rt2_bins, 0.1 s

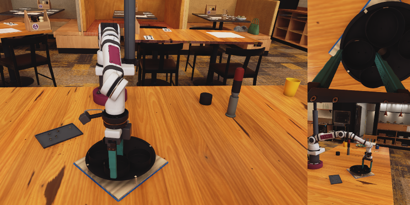R 556 41 53, 0 0 -100, -98 21 0, 72. Camera 1101 59 519, -89 13 -44, 13 99 4

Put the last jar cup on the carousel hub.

0 128 128 127 128 128 128 56
